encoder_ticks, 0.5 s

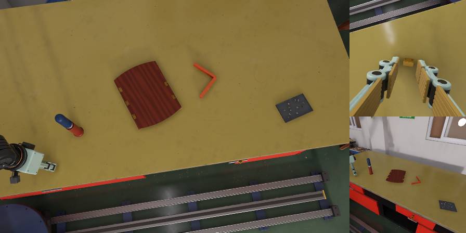R joints 58 32 130 0 17 -35, 334 -483 51, 1 -1 -100, 39 92 -1, 36. Torso joints 25. Base. Camera 102 -1008 1235, 29 -4 -95, -15 -99 -1
2707,2408,3532,2053,2242,1649,36,25,0,0,2048

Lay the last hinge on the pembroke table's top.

2706,2435,3532,2050,2226,1652,36,25,0,0,2048
